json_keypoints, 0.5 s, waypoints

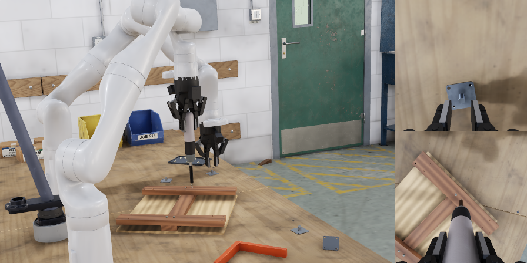R 445 110 247, 0 1 -100, 97 26 0, 32. L 601 343 52, 0 0 -100, -100 0 0, 22. Camera -75 -1509 584, 31 93 -21, 94 -33 -5
{"right": {"points": [445.5, 108.1, 367.1, 419.8, 102.8, 247.1, 470.2, 116.3, 247.1]}, "left": {"points": [600.7, 343.4, 172.2, 580.1, 342.9, 52.2, 622.1, 343.0, 52.3]}}

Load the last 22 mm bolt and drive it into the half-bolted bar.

{"right": {"points": [445.5, 107.2, 355.3, 424.6, 103.1, 235.4, 465.5, 114.1, 235.4]}, "left": {"points": [601.0, 343.1, 172.3, 580.4, 342.5, 52.2, 622.4, 342.6, 52.4]}}
